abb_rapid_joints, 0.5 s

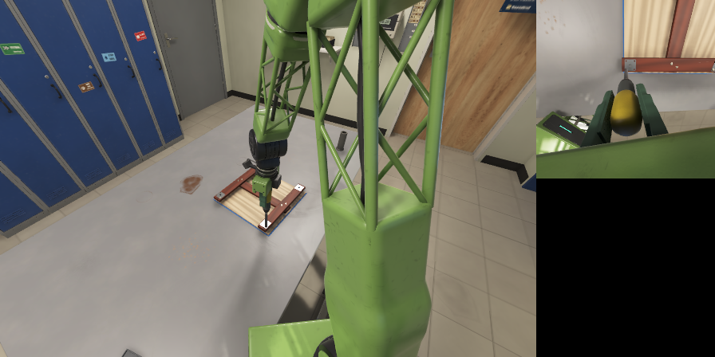R joints -17 19 139 4 21 -49, 527 151 184, 1 3 -100, 89 -47 -1, 34. Torso joints 580. Base. Head -5 42. Camera 23 187 748, 74 -7 -67, -9 -100 0
MoveAbsJ [-17.1,19.3,138.8,4.2,20.8,-49.1], vmax, fine, tool0;
g_MoveTo 34.0;
Set_torso [580.0];
Set_base [0.0,0.0,0.0];
Set_head [-5.1,42.0];

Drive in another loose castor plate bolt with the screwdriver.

MoveAbsJ [-17.1,19.8,139.0,3.8,20.1,-48.7], vmax, fine, tool0;
g_MoveTo 21.9;
Set_base [0.0,-0.1,0.0];
Set_head [-4.9,42.1];
